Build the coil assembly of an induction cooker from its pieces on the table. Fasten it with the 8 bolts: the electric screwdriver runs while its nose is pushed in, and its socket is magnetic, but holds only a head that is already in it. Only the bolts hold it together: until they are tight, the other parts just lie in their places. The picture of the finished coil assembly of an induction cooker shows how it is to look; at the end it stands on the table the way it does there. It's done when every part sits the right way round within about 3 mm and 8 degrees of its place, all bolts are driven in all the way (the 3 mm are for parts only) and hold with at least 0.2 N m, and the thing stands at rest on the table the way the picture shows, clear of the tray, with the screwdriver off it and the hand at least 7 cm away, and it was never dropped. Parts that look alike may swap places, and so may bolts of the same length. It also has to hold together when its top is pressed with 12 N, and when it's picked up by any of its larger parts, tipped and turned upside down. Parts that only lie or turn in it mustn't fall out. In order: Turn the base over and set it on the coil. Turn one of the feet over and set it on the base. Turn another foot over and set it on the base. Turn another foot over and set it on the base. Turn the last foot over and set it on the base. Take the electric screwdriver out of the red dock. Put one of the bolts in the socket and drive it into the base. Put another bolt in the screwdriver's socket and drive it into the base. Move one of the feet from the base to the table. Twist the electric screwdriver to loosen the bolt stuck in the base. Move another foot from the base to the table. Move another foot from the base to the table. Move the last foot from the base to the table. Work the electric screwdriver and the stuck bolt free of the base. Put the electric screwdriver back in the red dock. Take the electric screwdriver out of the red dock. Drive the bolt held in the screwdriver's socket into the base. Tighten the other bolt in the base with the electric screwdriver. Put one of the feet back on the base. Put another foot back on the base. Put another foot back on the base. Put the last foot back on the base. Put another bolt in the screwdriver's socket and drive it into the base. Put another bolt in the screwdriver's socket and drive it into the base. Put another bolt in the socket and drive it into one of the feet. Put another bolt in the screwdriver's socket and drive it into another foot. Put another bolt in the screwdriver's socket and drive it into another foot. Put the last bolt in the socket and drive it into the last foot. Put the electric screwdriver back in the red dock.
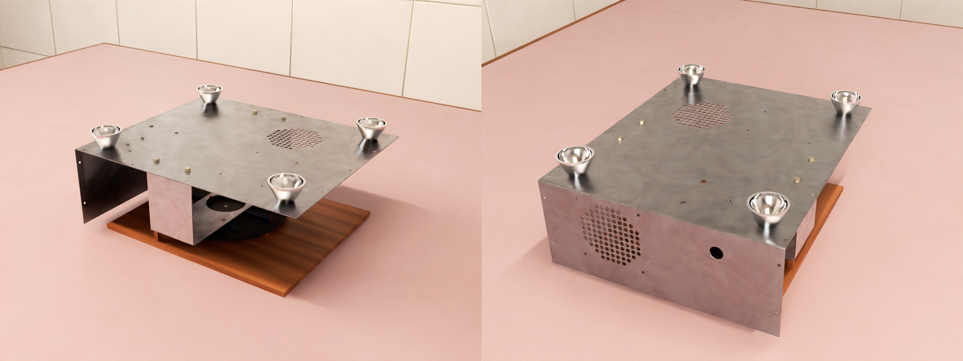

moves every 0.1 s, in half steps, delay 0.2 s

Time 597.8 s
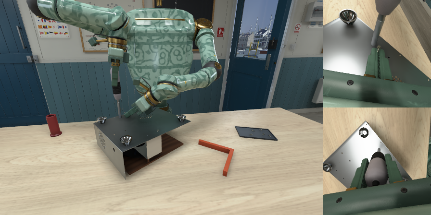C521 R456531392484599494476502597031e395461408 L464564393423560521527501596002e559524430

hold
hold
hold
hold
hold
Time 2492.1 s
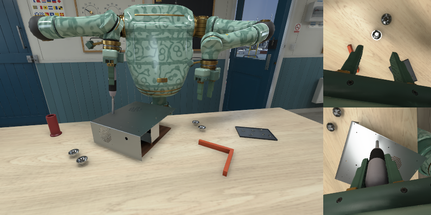C521 R450532404490599497483501599031e384478417 L548551411498600503580500559054e614482439

hold
hold
hold
hold
hold
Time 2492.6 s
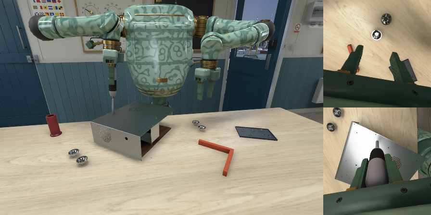C521 R450532404490599498483501599031e384478417 L548551411498600503580500559054e614482439

hold
R500500500e498492501
R500500500499500498500
hold
hold
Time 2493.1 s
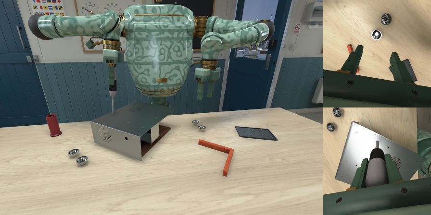C521 R450532404490599498483500599031e384477417 L548551411498600503580500559054e614482439

hold
hold
hold
hold
hold
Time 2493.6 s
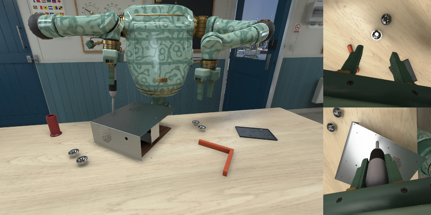C521 R450532404490599498483501599030e384477417 L548551411498600503580500559054e614482439

hold
hold
hold
hold
R500502500499500498490
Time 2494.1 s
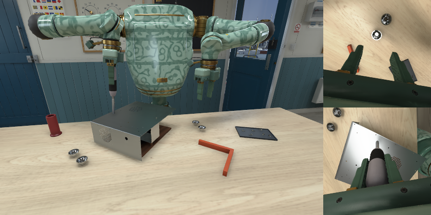C521 R450532404489599498483501599031e384477417 L548551411498600503580500559054e614482439

R502500499499500498490
R503500501499500498490
R503500501500500496500
hold
hold
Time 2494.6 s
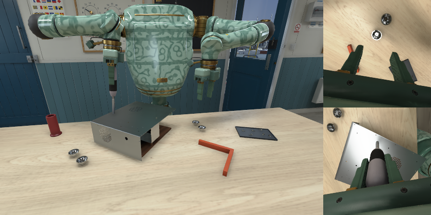C521 R450532404490599498483500599031e385477416 L548551411498600503580500559054e614482439

hold
hold
R500502500
hold
R500502500
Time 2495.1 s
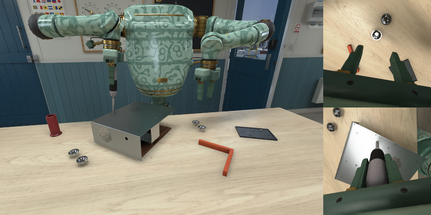C521 R450532404491600498483500599031e384477417 L548551411498600503580500559054e614482439

hold
R500500500
hold
hold
hold
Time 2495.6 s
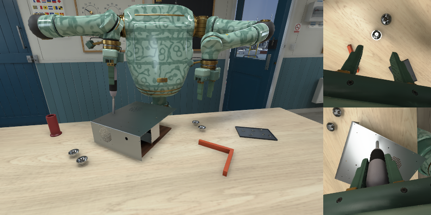C521 R450532404490599498483501599031e384477417 L548551411498600503580500559054e614482439

R502502499
R503500493
R504500488
R503500482
R503500477
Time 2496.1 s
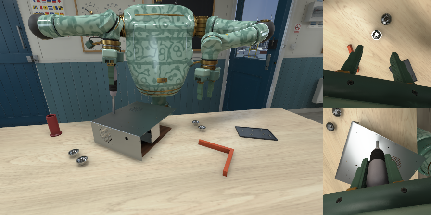C521 R450532403490599500483498599031e385477416 L548551411498600503580500559054e614482439

R503500475
R505500474
R506500471
R506500471
R506500471
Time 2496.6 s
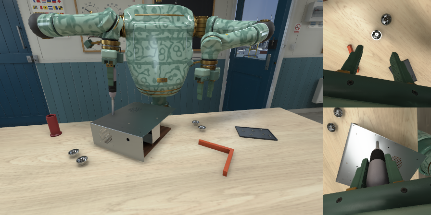C521 R451532398489599502484496599031e387476415 L548551411498600503581500559054e614482439

R506498471
R505500469
R507498473
R509496472
R509496472
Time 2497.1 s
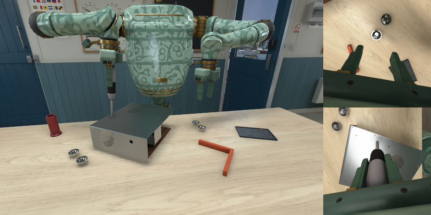C521 R451532393489599501483497599030e388476413 L548551411498600503580500559054e614482439

R507496477
R505496481
R505494481
R503494486
hold
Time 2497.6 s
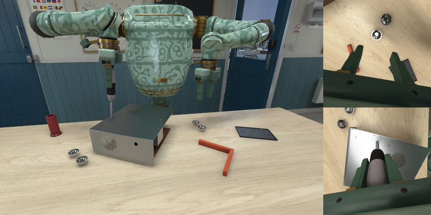C521 R452532389489599500483498599031e390476412 L548551411498600503580500559054e614482439

hold
hold
hold
hold
hold
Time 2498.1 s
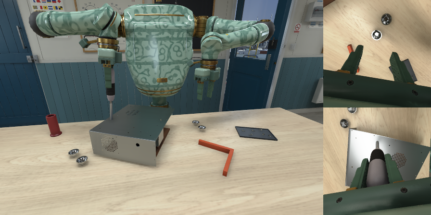C521 R453531388490599498483500599030e390476412 L548551411498600503580500559054e614482439

R502496499
R503496493
R504498488
R504498484
R505500481
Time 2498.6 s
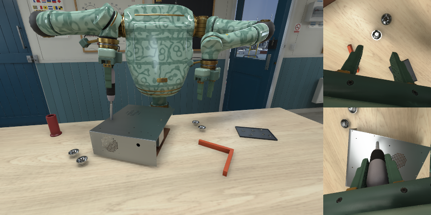C521 R453531387490600500484499599031e390476412 L548551411498600503581500559054e614482439

R507498477
R507498473
R505498474
R503498475
R504498476
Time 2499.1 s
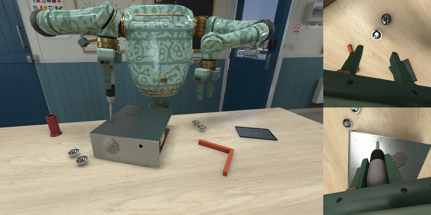C521 R454531382489599501483497599031e393475410 L548551411498600503580500559054e614482439

R504498476
R504498476490500499490
R504498476490500499490
R503500477492500498490
R503500475
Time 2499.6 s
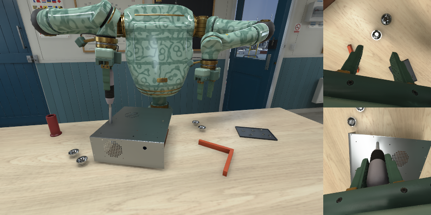C521 R455531377489599500484498599031e395475408 L548551411498600503580500559054e614482439

R504500476
R506500475
R503500477
R502500480490498494469
R503500486
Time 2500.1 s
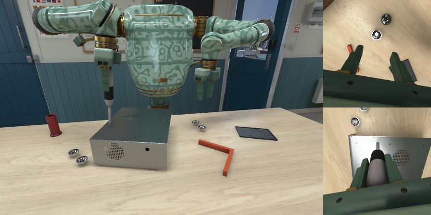C521 R455531373488599501484497599031e398474406 L548551411498600503581500559054e614482439

hold
hold
hold
hold
hold
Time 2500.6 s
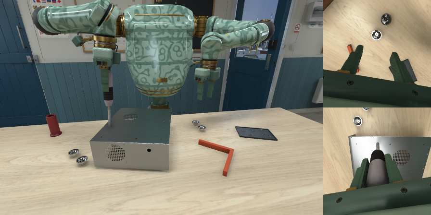C521 R455531372489599500483498599030e398474406 L548551411498600503580500559054e614482439

hold
hold
hold
hold
hold
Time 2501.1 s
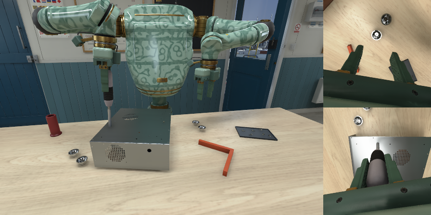C521 R455531372489599500483498599031e397474407 L548551411498600503580500559054e614482439

hold
hold
R502502496493500497530
hold
hold
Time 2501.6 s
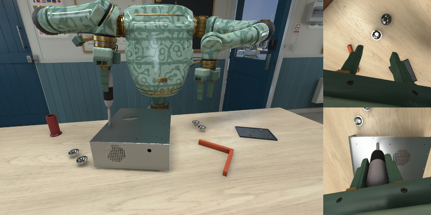C521 R455531372488599499483499599046e398474406 L548551411498600503580500559054e614482439

R498500501498500497500
hold
hold
hold
hold
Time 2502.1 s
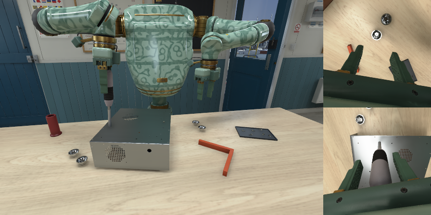C521 R455531372490600498483501599060e397475407 L548551411498600503580500559054e614482439

hold
hold
hold
hold
hold
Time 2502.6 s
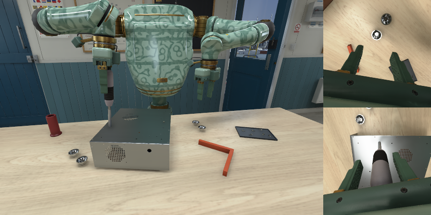C521 R455531372491600498483501599060e397475407 L548551411498600503580500559054e614482439

hold
hold
hold
hold
hold
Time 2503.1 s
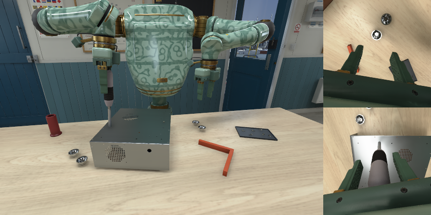C521 R455531372490600498483501599060e396475407 L548551411498600503580500559054e614482439

hold
hold
hold
hold
hold
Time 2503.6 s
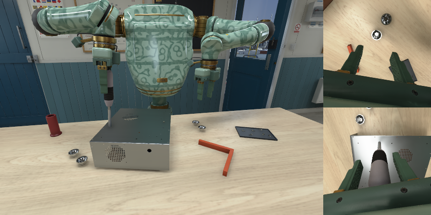C521 R455531372490600498483501599060e397475407 L548551411498600503580500559054e614482439

hold
hold
hold
hold
hold
